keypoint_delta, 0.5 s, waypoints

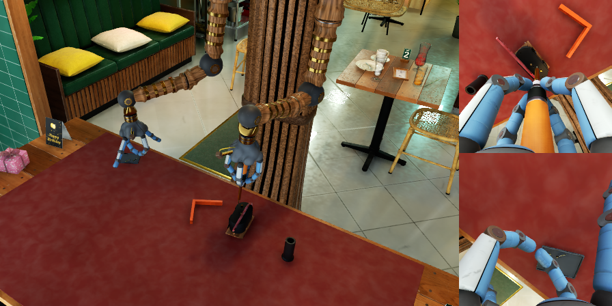R -388 1184 1611, 12 98 -13, -81 18 56, 6, tips 0 -13 163, 142 0 162, 0 12 163, -142 0 161. L 91 1017 1247, -3 100 1, -95 -3 31, 24, tips 0 25 179, 21 1 177, -1 -19 178, -22 -3 177. Base. Camera 1267, 2 58 81, 100 -4 0

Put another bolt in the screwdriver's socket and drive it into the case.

R482546546467509519476500541t500500500i504500497m500501500r495500496 L506529502524502491497498500t500475486i466499477m500535474r535504475 B500500500
